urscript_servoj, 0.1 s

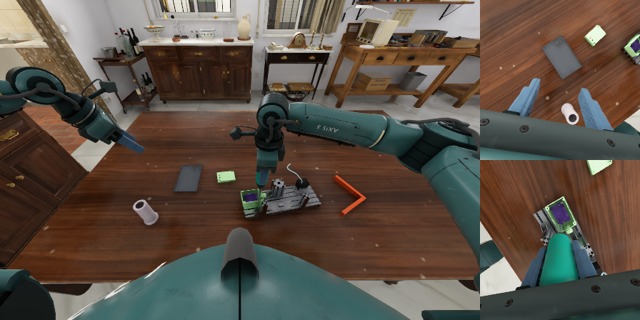R joints 82 28 -83 105 -96 95 -8, 422 -69 185, 0 0 -100, 100 -10 0, 36. L joints 123 71 -121 106 -74 63 -15, 481 314 259, 30 -30 -91, -71 -71 0, 60. Torso joints 390. Base. Head 0 45. Camera 111 0 560, 71 0 -71, 0 -100 0
servoj([1.4319, 0.4824, -1.4454, 1.8255, -1.6726, 1.6558, -0.1415]) # right
rq_move(171) # right
servoj([2.1395, 1.2439, -2.1159, 1.8473, -1.2888, 1.1004, -0.2650]) # left
rq_move(115) # left
set_torso([0.390])
set_base([0.000, 0.000, 0.0000])
set_head([-0.0007, 0.7867])

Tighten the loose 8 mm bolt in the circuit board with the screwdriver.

servoj([1.4299, 0.4825, -1.4467, 1.8256, -1.6752, 1.6542, -0.1416]) # right
rq_move(254) # right
servoj([2.1398, 1.2448, -2.1160, 1.8481, -1.2890, 1.1004, -0.2649]) # left
